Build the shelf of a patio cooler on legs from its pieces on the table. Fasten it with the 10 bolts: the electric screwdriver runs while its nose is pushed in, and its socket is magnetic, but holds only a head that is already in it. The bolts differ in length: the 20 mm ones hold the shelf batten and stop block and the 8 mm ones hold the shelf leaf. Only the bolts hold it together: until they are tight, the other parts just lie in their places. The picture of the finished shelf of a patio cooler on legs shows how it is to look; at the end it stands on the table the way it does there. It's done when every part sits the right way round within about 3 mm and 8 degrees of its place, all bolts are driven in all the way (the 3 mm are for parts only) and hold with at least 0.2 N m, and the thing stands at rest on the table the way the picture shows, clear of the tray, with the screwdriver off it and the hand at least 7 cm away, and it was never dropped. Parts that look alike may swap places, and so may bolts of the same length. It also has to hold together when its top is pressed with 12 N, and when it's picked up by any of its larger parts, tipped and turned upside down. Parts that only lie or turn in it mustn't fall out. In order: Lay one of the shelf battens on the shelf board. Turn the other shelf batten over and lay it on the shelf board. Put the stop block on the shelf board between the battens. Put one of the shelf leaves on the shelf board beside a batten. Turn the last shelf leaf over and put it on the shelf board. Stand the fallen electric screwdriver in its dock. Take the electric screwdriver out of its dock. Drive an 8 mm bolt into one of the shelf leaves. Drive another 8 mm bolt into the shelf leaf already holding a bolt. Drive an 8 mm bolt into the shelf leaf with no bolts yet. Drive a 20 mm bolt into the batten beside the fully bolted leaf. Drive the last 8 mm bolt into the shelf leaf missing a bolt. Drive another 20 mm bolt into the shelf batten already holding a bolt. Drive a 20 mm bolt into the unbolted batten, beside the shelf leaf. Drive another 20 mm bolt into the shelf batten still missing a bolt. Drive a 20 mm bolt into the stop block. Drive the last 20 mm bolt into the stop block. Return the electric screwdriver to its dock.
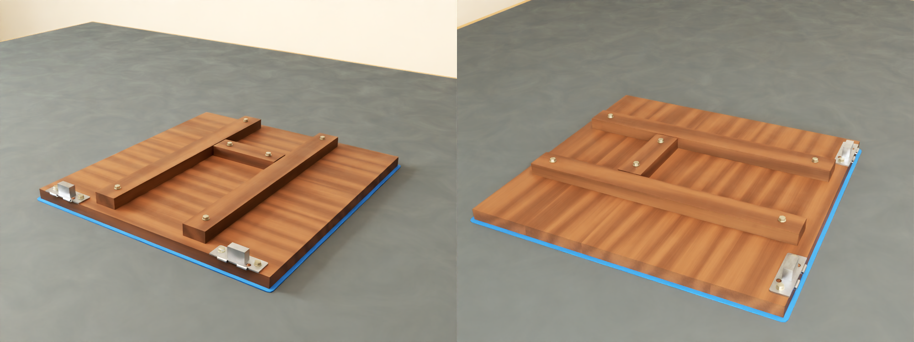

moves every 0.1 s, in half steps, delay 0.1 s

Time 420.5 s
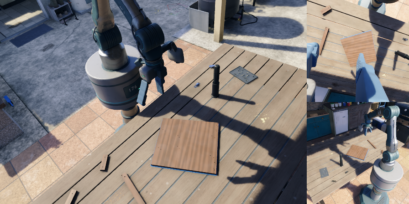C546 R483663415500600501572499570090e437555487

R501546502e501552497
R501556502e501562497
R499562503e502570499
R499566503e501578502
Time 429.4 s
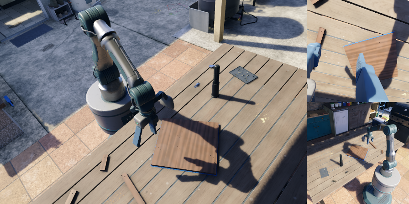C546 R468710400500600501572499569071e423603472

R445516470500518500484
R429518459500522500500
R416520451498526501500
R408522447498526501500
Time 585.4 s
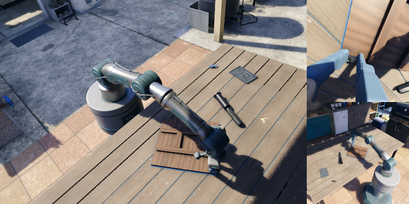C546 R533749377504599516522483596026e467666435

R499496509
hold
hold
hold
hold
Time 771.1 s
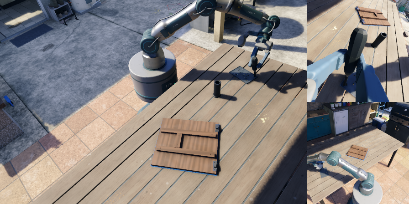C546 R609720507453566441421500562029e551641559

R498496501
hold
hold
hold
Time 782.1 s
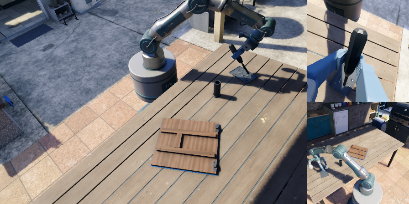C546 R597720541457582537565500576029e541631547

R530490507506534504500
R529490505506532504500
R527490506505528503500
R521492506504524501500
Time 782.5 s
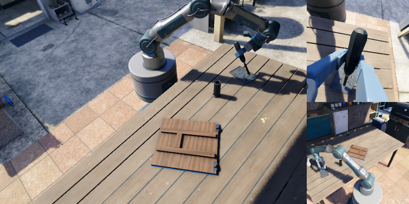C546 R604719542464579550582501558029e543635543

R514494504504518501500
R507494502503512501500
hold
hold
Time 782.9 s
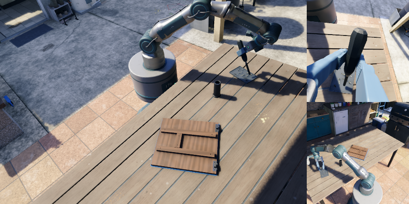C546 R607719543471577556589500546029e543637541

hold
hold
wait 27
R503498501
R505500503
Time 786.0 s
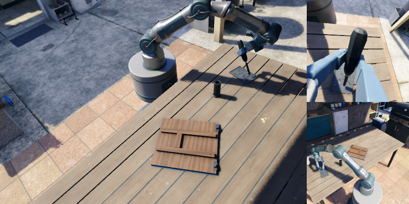C546 R608719543471577556589500546029e543637541

R508502504
R508500504
R506500504
R506500504
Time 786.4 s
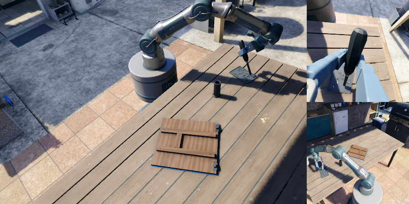C546 R610720544471577556589500546029e544638541

R505502503
R505504503
R501506502
R498508501
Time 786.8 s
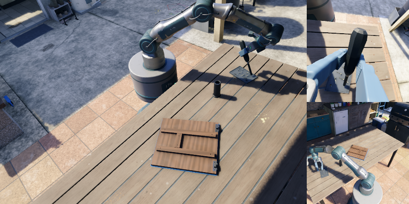C546 R611721544471577556589500546029e546640541

R496506499
R497504499
R498502501
R498502501
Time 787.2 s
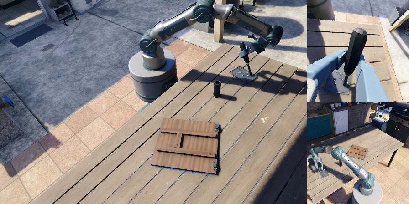C546 R611723544471577556589500546029e546641541

R498496501
R496494499
hold
hold
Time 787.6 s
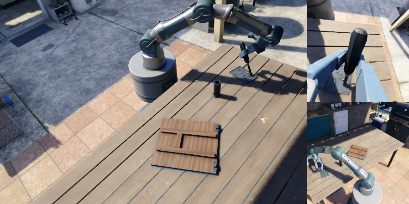C546 R611723544471577556589500546029e546641541

R498496501
hold
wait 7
R496496501
R496494506
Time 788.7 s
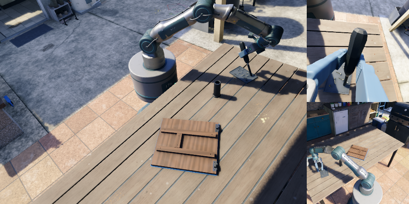C546 R611723544471577556589500546029e546641541

R494494508
R494494508
R494494508
R496494508
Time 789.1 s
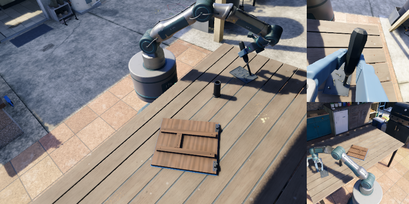C546 R611723546471577556589500546029e546640542

R496494506
R496492501
R495488497
R492480496498498501500
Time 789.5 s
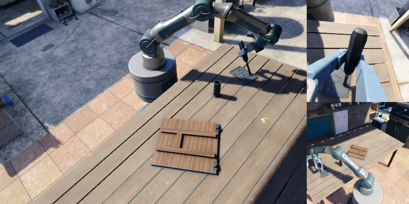C546 R610722547471577556589500546029e545639542

R488476496497494499500
R482484496497486497500
R472496493495478497500
R464502493495470497500
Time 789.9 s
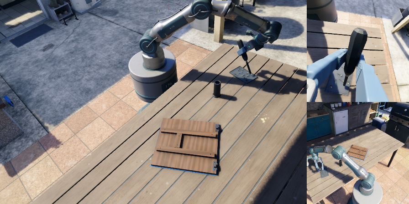C546 R608720546468579553586500552029e544637543

R460502495493466498500
R459502493492464496500
R461504490494462496500
R461504490494462494500
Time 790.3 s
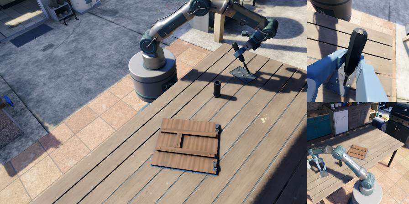C546 R600721544459582540570500571029e543634546

R461504490494464494500
R461502490494464494500
R462504488496464493500
R465504489496468495500
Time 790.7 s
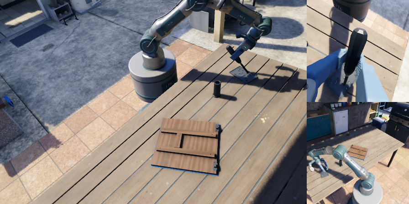C546 R592723542454585525549500587029e539629550

R470502491496474495500
R477500495497480497500
R485498499499486496500
R492498501499492498500
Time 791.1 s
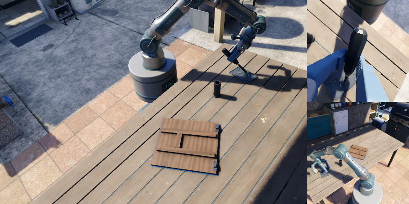C546 R587725541453587516533501595029e536624553

R496496499
hold
hold
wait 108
R502492499500502500500
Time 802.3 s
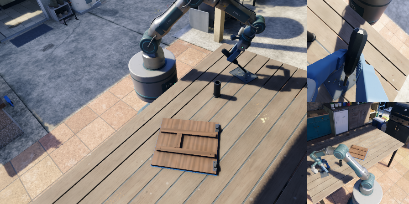C546 R586725541453587515531501595029e535623554

R510482499501508502500
R516476499502514506500
R518476498503522509500
R520482497506528511500
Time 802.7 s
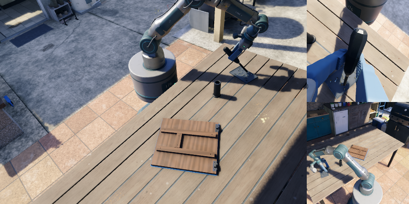C546 R589722541452586519537501593029e537625553

R522484497508532512500
R522484497508532512500
R522484497508534512500
R522482497510534511500
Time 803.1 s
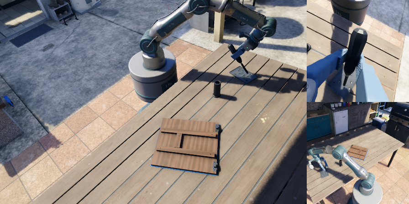C546 R594719540450580534557500582029e541632547

R521484495510534511500
R524484496512532511500
R525486498512534511500
R525486498511534509500
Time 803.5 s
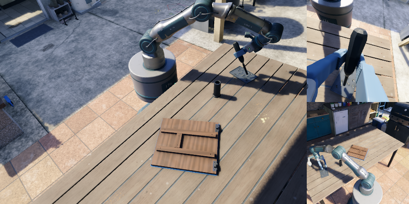C546 R600716539454572552575500566029e545639541

R524486496513534508500
R525486498515534506500
R524488496515534506500
R527488497515534506500
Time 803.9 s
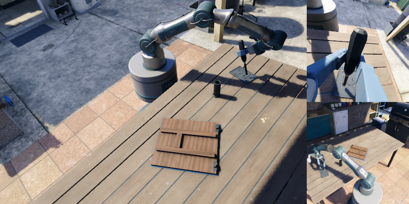C546 R606714538465564568589500545029e546645535

R528488495515534506500
R527488497514534504500
R526488495513534502500
R528488495515534501500
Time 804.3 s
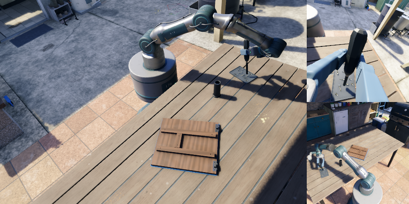C546 R612713538481555581598500522029e545647530

R527490493515534501500
R527492493515534501500
R527490493515534499500
R527490493514532497500
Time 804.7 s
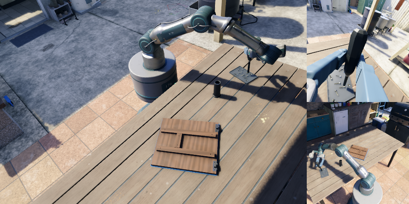C546 R619711536502546589600500498029e542646526

R525490494514530497500
R521492495512524498500
R515494495508518497500
R508494497504512499500
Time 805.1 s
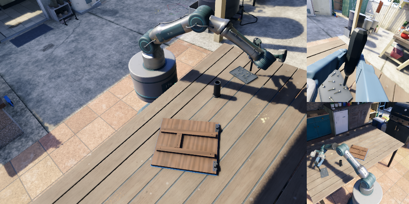C546 R624710535520537591598500478029e540644524

R502494499502506499500
hold
hold
hold
hold
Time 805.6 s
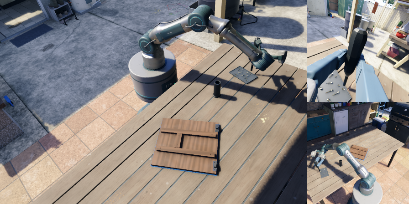C546 R625710535524536590597500474029e539643524

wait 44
R495500497
R495506491
R494510487
R493510485
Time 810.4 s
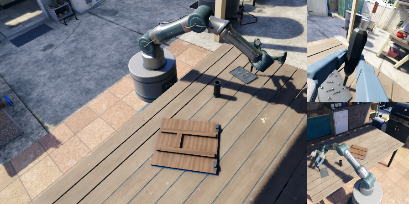C546 R625712533524536590597500474029e539644523

R494506489
hold
hold
hold
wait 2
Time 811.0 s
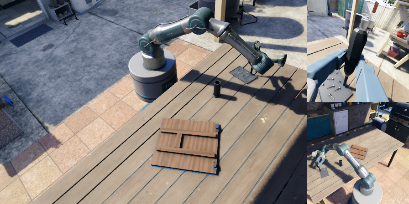C546 R625713532524536590597500474029e539646522

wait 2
R496498501
R496500501
R496500501
R498500501
R498500501
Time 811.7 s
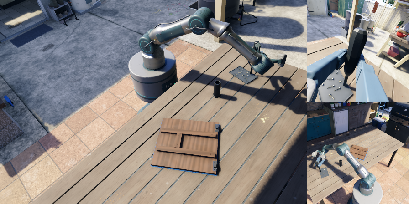C546 R625714532524536590597500474029e539646522

R496500501
R496500501
R496500499
R497496499
hold
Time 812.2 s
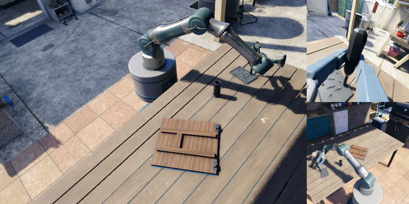C546 R625715532524536590597500474029e539646522

hold
R496496501
hold
hold
